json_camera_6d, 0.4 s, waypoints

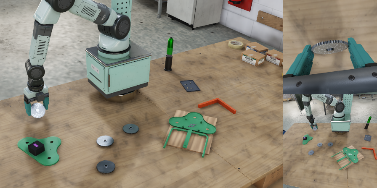R -472 69 1623, -13 78 61, 77 -30 56, 73. Camera 1736, 5 -85 -52
{"arm": {"position": [-0.472, 0.069, 1.623], "rotation": [-0.625, -0.541, 0.563, 0.769, -0.304, 0.562], "gripper": 0.073}}

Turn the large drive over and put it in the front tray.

{"arm": {"position": [-0.471, 0.057, 1.634], "rotation": [-0.481, -0.761, 0.435, 0.837, -0.250, 0.487], "gripper": 0.069}}
